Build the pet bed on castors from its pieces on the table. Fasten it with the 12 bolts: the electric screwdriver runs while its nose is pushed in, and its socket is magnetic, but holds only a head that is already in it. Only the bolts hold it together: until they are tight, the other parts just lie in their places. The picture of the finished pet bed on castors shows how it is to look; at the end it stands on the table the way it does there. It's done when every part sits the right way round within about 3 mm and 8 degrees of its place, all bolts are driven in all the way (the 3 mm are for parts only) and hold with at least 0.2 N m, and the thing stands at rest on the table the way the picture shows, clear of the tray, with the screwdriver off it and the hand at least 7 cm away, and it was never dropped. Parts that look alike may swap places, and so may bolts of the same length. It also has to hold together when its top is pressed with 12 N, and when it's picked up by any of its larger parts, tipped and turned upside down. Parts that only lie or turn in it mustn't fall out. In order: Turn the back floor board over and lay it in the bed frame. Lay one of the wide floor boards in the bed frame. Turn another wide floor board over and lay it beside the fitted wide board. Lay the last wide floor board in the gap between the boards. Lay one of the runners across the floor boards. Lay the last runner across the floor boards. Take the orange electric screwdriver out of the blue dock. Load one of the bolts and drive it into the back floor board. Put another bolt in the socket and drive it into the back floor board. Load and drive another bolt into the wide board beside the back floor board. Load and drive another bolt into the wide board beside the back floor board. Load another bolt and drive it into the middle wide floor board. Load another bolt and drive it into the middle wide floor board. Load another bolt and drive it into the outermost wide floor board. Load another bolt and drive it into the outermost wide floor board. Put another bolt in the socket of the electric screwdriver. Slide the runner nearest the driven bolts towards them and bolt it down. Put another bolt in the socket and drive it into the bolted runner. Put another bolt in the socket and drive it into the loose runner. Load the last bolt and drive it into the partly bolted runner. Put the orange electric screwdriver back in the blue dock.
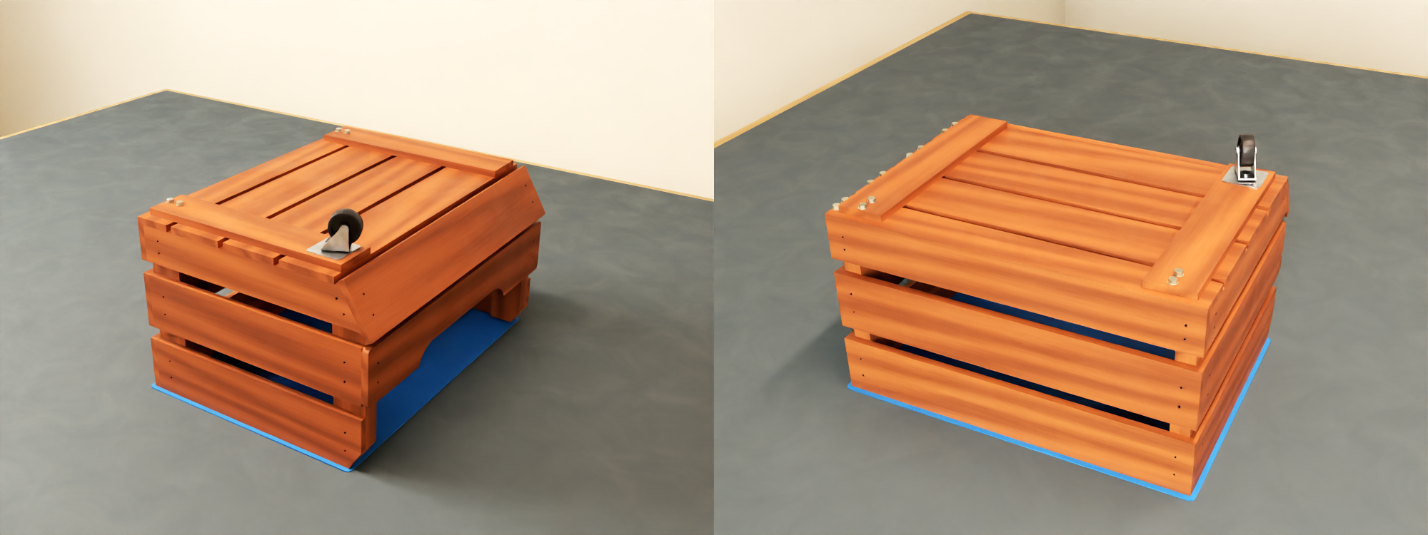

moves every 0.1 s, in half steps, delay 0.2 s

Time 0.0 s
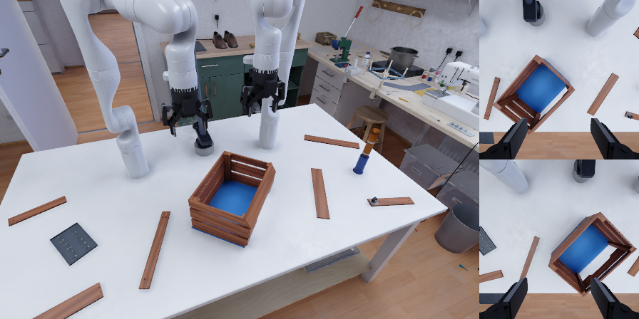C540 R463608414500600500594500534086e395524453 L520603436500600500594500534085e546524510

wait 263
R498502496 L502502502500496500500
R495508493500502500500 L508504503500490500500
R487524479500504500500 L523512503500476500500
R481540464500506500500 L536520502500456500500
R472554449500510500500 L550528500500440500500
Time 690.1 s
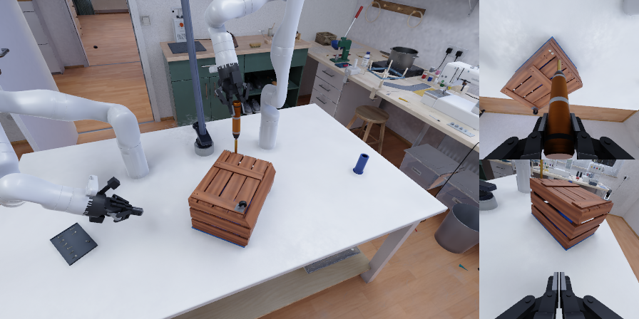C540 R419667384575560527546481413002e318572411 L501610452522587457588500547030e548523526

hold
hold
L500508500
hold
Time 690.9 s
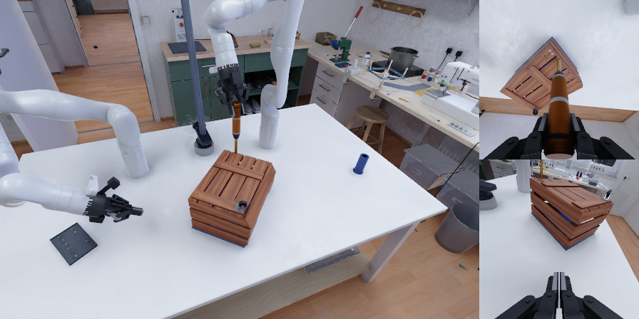C540 R419667384575560527546481413002e318572411 L501610452522587457588501547030e548523526

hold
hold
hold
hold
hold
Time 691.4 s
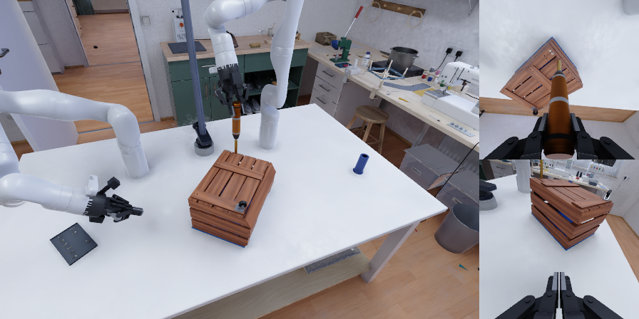C540 R419667384575560527546481413002e318572411 L501610452522588457588500547030e548523526

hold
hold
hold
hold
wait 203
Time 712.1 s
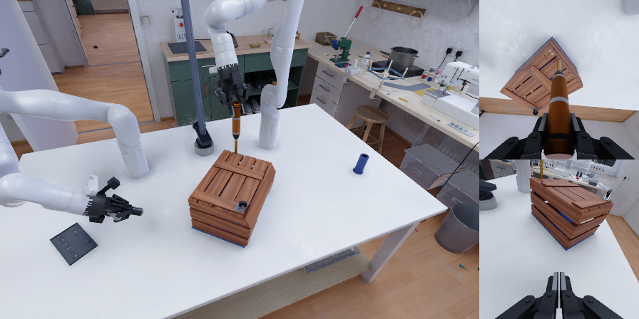C540 R419667384575560527546481413002e318572411 L501610452522588457588500547030e548523526

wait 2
R498500500
R496500499498500502500
R483500494495498507500
R458502489490496515500
R431508482485494524507
R409514479482492530500
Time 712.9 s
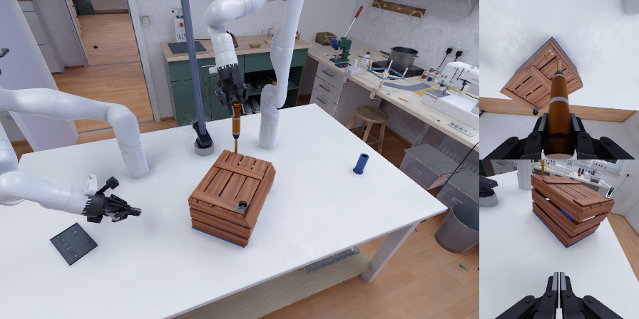C540 R414667383571566525549480415002e320568413 L501610452522588457588500547030e548523526

R398518474478490535500
R392522471477488539500
R394524471479486541500
R393524469479486541500
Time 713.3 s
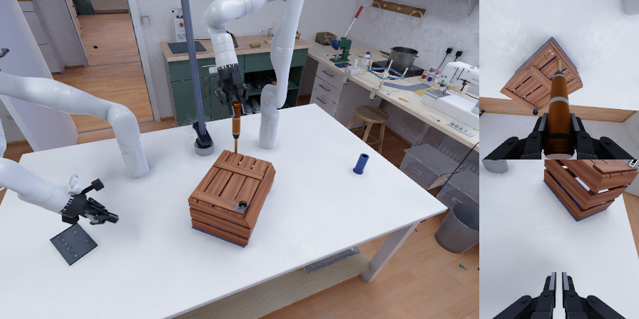C540 R393671378551584518559481422008e326557420 L501610452522588457588500547030e548523526

R396522471479486541500
R394522471481486541500
R396520473483486540500
R404518476485488538500
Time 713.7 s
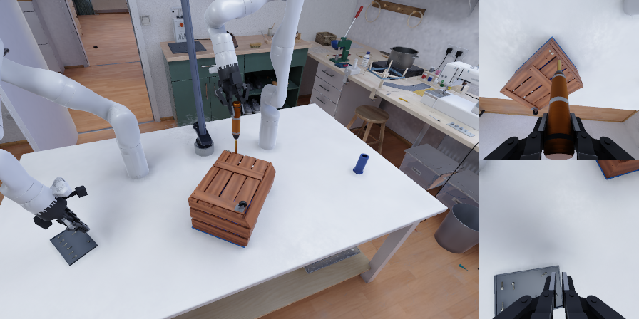C540 R370676372523597509571489430008e333549423 L501610452522587457588500547030e548523526

R423512481486490532500
R452508490492492519500
R475502497495496511500
R492502499
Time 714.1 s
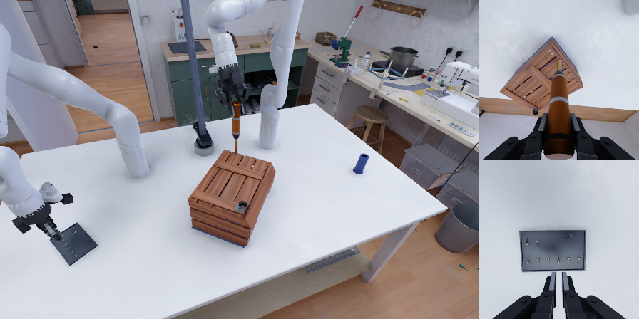C540 R354679368502600501577499437008e339545424 L501610452522587457588500547030e548523526

hold
hold
hold
hold
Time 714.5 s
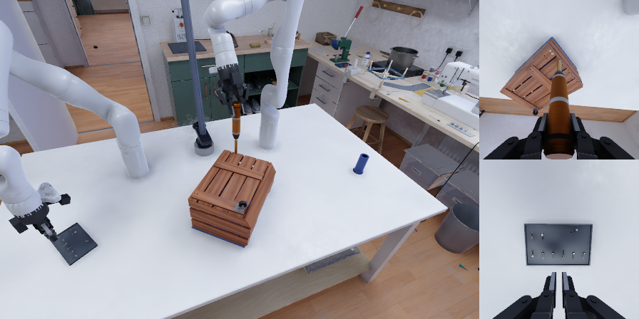C540 R353679368500600500578500437008e339545424 L501610452522588457588500547030e548523526

hold
hold
hold
hold
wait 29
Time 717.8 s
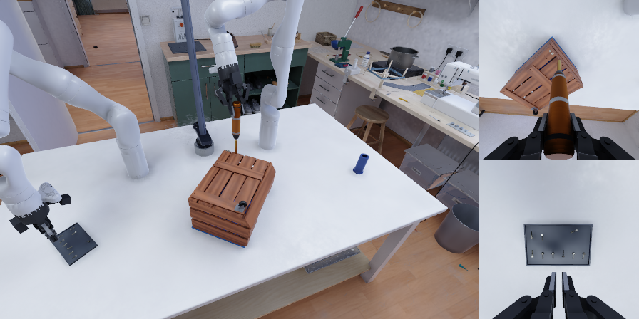C540 R353679368500600500578500437008e340545424 L501610452522588457588500547030e548523526

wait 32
R500504502
R499510504500502500500
R495524509500504500500
R491534511500504500500
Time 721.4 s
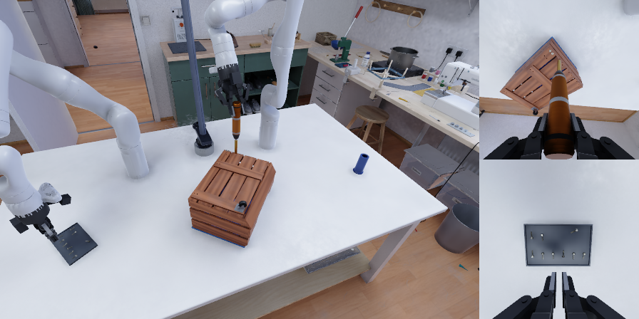C540 R353680368500600500577500437008e340545423 L501610452522588457588500547030e548523526

R490542513500506500500
R489540511500506500500
R493528507
R496514502500502500500
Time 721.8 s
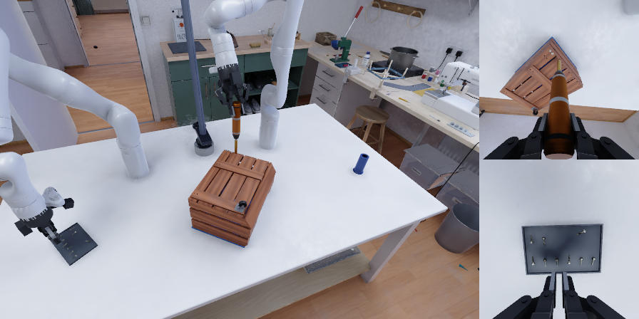C540 R351688370500600500575500434008e337548420 L501610452522588457588500547030e548523526

hold
hold
hold
hold
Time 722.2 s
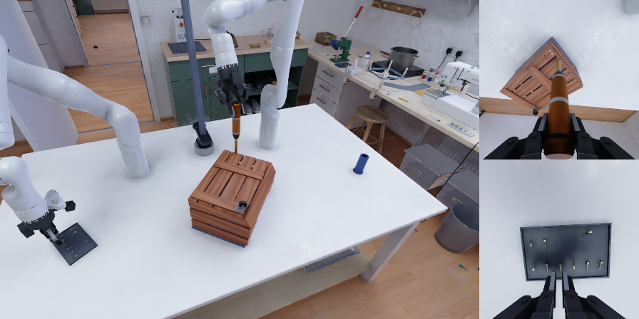C540 R350690371500600500574500433008e337549419 L501610452522588457588500547030e548523526

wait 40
R500502500
R500506500500496500500
R502512500500494500500
R502516500500494500500
R502518500500494500500
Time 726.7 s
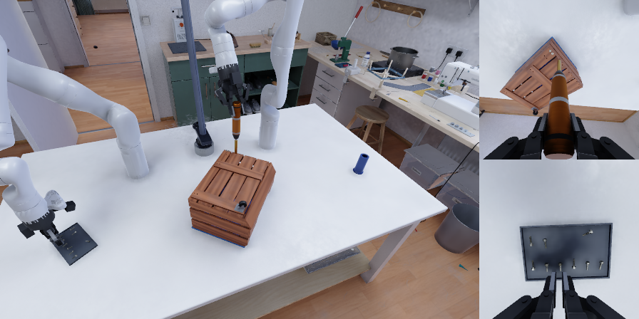C540 R350691371500600500575500434008e337549419 L501610452522588457588500547030e548523526

R500516500
R500510498
R500506498
R502504500
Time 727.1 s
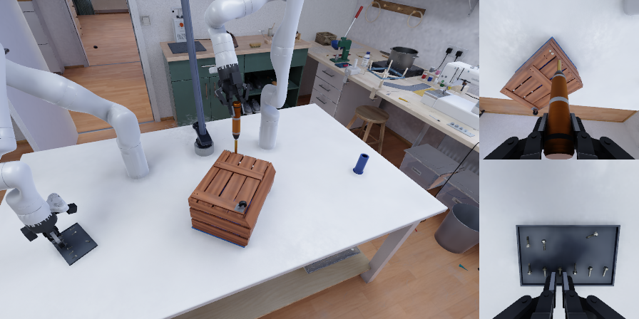C540 R350695371500600500577500437008e336552416 L501610452522587457588500547030e548523526

R502506502
hold
hold
R500500500
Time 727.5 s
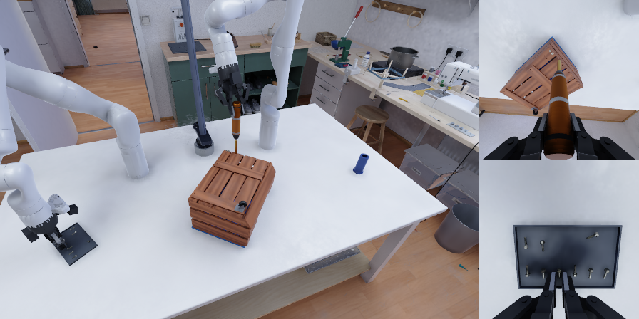C540 R351696371500600500577500437008e336552415 L501610452522588457588500547030e548523526

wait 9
R500500500500500500492
hold
hold
hold
hold
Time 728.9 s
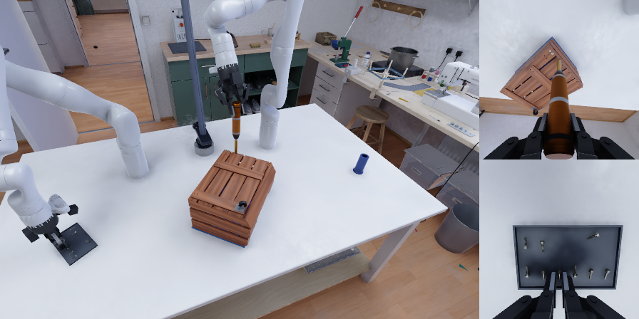C540 R351696371500600500577500437002e336552415 L501610452522588457588500547030e548523526

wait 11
R500500500500500500506
hold
hold
hold
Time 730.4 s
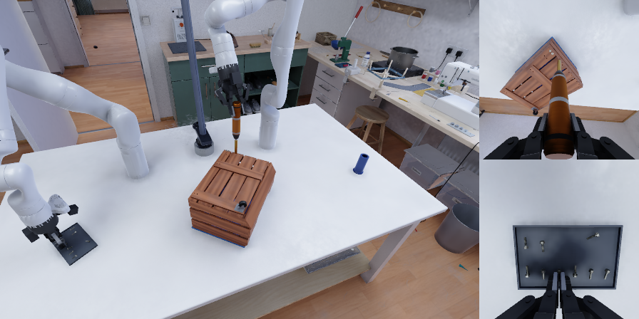C540 R351696371500600500577500437002e336552415 L501610452522588457588500547030e548523526

hold
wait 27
R500498500
R502490500
R504480501502500498500
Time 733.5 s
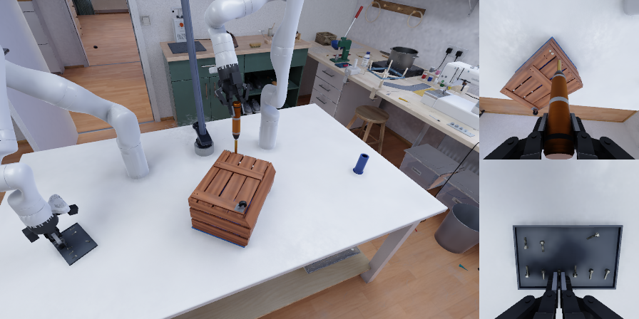C540 R351696371500600500577500437002e336552415 L501610452522588457588500547030e548523526

R519472506505504491500
R546466510508508481500
R574464515511510472500
R591464519516514464500
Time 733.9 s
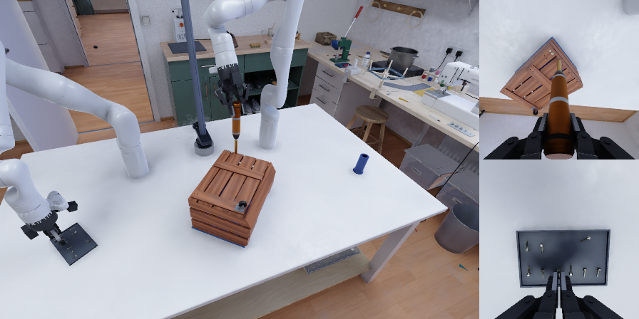C540 R356690372507600503575497434002e334551419 L501610452522588457588500547030e548523526

R601464522519516459500
R603464521521516459500
R603464521521514459500
R603466519523514459500
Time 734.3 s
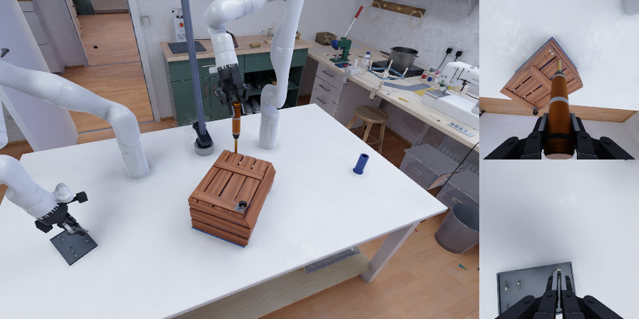C540 R376682376533594512565487426002e327555421 L501610452522588457588500547030e548523526

R605464515525514459500e465550476
R611462516525514459500
R611458518525514461500
R608456525527512460500
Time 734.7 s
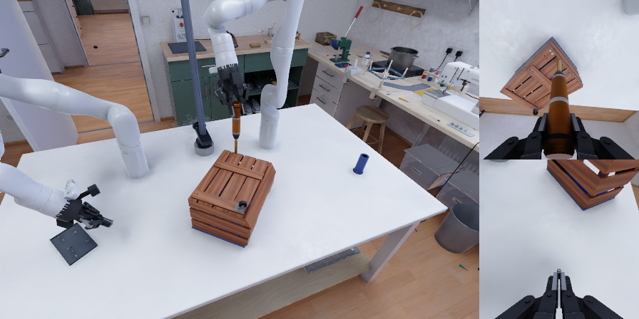C540 R395675379557580521554483418002e322561418 L501610452522588457588500547030e548523526

R604456529527510460500
R601460534529510460500
R601460536530510462500
R601460534530508462500
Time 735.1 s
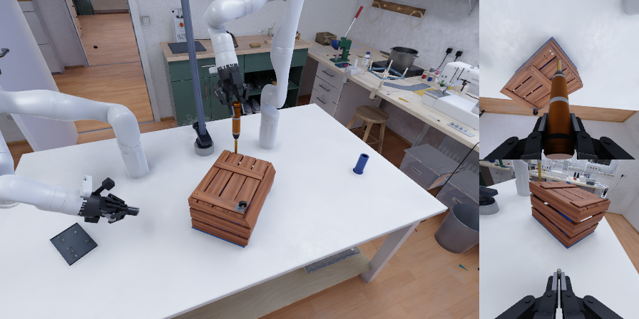C540 R418665384578556529543486411002e316573412 L501610452522588457588500547030e548523526

R598462530528506464500
R588466523526504467500
R569474518521504473500e499580462
R539486509514504484500
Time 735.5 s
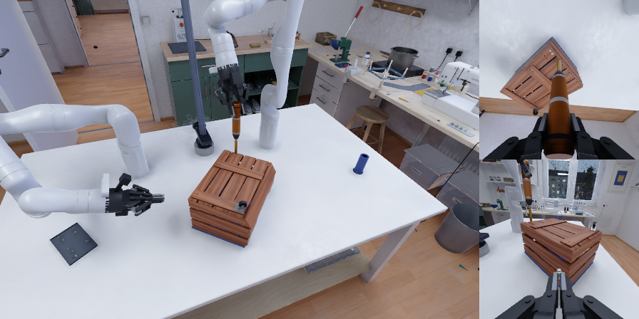C540 R441656391591524534536496407002e312595401 L501610452522587457588500547030e548523526

R519494504507502493500
hold
R502500500
hold
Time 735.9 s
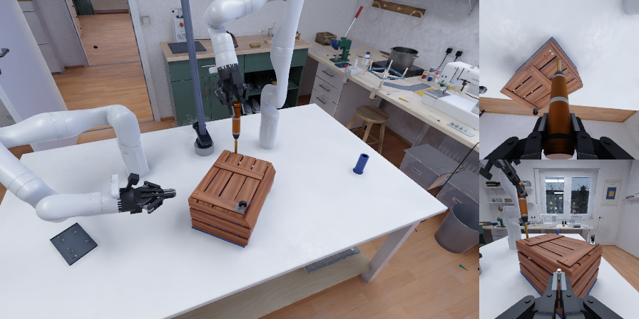C540 R447654393593515534534500406002e312602398 L501610452522587457588500547030e548523526

hold
hold
hold
hold
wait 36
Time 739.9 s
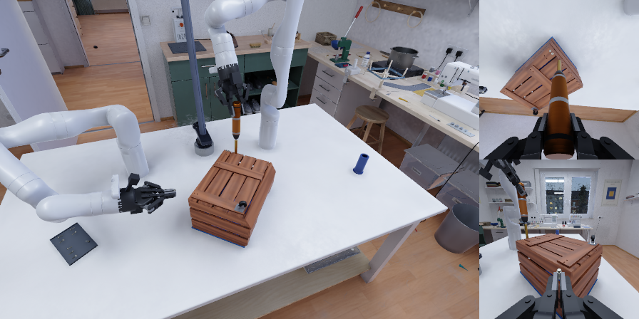C540 R447654392593515534534500406002e312602398 L501610452522587457588500547030e548523526

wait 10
L502504500
L502496500
L502488498
L500480496
